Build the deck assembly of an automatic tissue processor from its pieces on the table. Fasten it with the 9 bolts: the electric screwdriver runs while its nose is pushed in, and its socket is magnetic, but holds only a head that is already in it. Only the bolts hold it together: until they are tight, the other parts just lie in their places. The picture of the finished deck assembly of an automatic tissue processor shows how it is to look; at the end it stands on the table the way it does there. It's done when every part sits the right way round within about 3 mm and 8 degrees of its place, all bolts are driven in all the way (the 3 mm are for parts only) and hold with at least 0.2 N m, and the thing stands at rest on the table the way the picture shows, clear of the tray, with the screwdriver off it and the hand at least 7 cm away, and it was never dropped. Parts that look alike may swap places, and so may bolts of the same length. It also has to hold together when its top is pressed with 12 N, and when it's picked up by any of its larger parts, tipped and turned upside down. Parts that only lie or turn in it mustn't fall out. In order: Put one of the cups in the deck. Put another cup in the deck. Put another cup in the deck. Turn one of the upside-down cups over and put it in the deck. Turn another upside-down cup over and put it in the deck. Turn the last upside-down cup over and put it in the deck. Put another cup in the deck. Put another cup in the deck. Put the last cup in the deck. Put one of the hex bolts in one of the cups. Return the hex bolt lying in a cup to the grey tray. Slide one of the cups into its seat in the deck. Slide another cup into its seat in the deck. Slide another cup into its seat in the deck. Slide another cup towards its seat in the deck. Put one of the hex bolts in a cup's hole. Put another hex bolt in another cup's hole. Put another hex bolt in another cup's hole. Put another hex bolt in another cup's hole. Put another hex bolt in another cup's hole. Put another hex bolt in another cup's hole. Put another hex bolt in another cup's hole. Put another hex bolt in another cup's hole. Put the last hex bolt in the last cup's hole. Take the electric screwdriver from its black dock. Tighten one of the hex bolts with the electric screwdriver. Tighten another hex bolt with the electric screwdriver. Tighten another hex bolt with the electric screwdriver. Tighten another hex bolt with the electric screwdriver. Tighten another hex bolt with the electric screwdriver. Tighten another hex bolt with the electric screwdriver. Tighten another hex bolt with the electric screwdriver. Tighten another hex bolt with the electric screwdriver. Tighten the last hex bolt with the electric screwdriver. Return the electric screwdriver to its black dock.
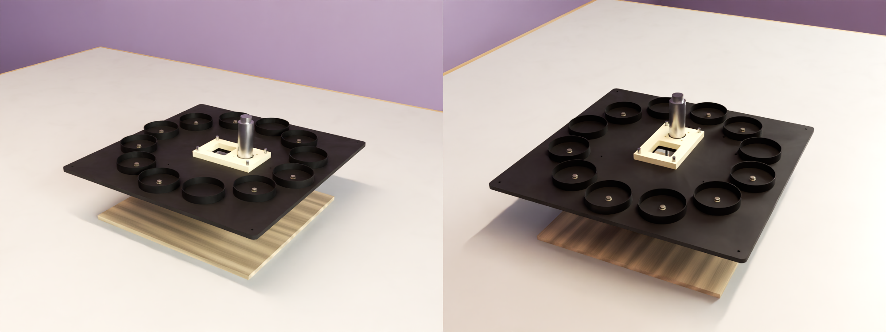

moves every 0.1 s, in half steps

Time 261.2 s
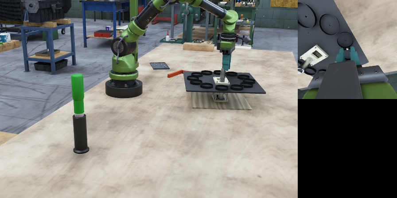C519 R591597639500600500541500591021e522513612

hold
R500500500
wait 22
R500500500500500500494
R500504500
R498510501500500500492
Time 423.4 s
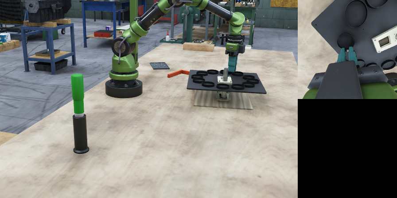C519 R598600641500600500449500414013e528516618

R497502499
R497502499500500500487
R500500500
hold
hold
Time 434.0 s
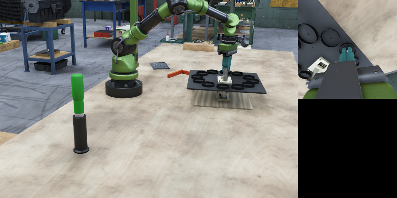C519 R592601644500600500562500578004e528522605

hold
hold
R502500499
hold
R501500502
R499500503
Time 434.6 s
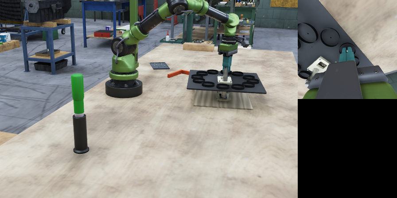C519 R592601644500600500563500578004e528522605

R497500499
hold
R500502500
hold
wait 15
R500502500499508498500
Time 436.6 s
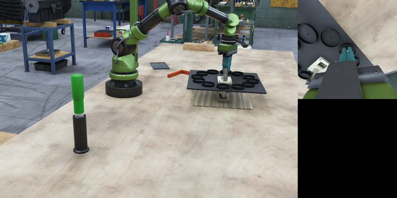C519 R592601644500600500563500578004e528522605

R500502500500528500500
R500502500500552500500
R498502501498578501500
R498504501498596501500e499492509
R498504501500600500500
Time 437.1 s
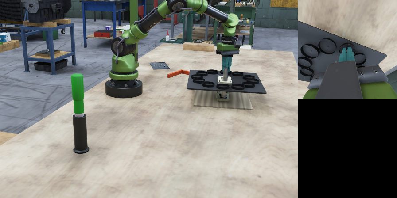C519 R592601644500600500591500541004e528520607

R498504501501600502500
R498504501501602502500
R498504501500602500500
R498504501500602500500e498492511
R498504501501602502500
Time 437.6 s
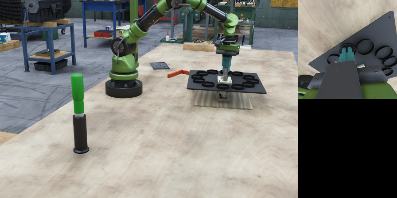C519 R591601644501600500580499440004e526517611

R498504501501602502500
R498504501501602502500
R498504501501602502500
R498504501499602503500e499494515
R498502501498602501500
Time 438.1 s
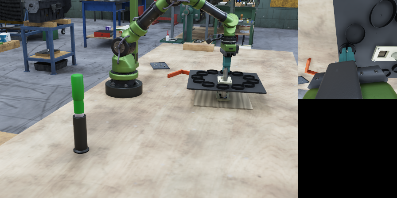C519 R591601644500600500495500400004e525514615

R498502501500602500500
R498502501501602502500
R498502501501602502500
R498502501500602500500e497494516
R498502501500600500500
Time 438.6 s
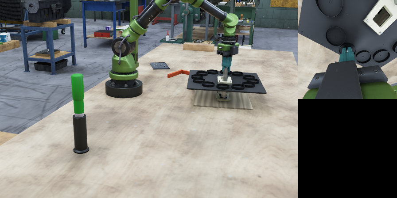C519 R592601645500600500414500448004e524512621

R498502501501600502500
R498502501501602502500
R499502503501602502500
R499502503499602503500
R498502501498602501500e500498517
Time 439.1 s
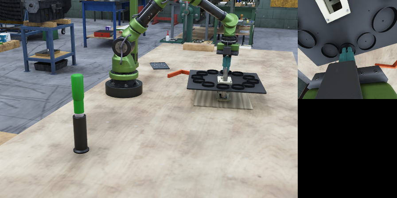C519 R592601645500600500409500541004e524510627

R498500501500594500500
R498498501500574500500
R498498501501548502500
R498498501501522502500
R498496501500506500500
